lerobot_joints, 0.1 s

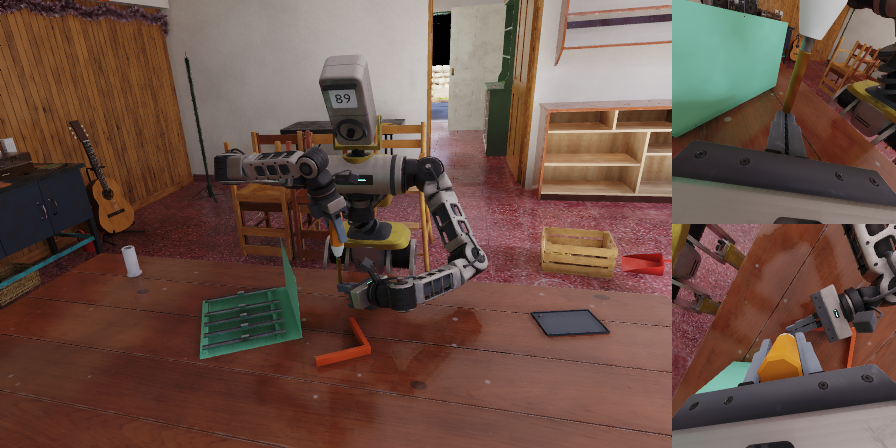R joints 108 18 -88 92 -59 89 120, 376 16 984, -19 19 -96, 70 72 1, 32. L joints 42 27 -45 81 -59 89 -82, 386 22 836, -50 -83 -25, -85 52 0, 2. Torso joints 302. Base. Camera 1347 304 1417, -89 -27 -37, -26 96 -6
{"right_j1.pos": 107.6, "right_j2.pos": 18.0, "right_j3.pos": -87.7, "right_j4.pos": 92.2, "right_j5.pos": -59.3, "right_j6.pos": 89.3, "right_j7.pos": 120.2, "right_grip.pos": 30, "left_j1.pos": 42.4, "left_j2.pos": 26.6, "left_j3.pos": -45.1, "left_j4.pos": 80.8, "left_j5.pos": -59.0, "left_j6.pos": 89.4, "left_j7.pos": -81.7, "left_grip.pos": 2, "t1.pos": 301.9, "forward.pos": 0.0, "left.pos": 0.0, "turn_left.pos": 0.0}

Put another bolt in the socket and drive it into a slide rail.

{"right_j1.pos": 107.5, "right_j2.pos": 18.0, "right_j3.pos": -87.8, "right_j4.pos": 92.5, "right_j5.pos": -59.7, "right_j6.pos": 88.8, "right_j7.pos": 120.4, "right_grip.pos": 21, "left_j1.pos": 42.4, "left_j2.pos": 26.6, "left_j3.pos": -44.9, "left_j4.pos": 80.8, "left_j5.pos": -58.6, "left_j6.pos": 89.4, "left_j7.pos": -81.7, "left_grip.pos": 0, "t1.pos": 302.0, "forward.pos": 0.0, "left.pos": 0.0, "turn_left.pos": 0.0}
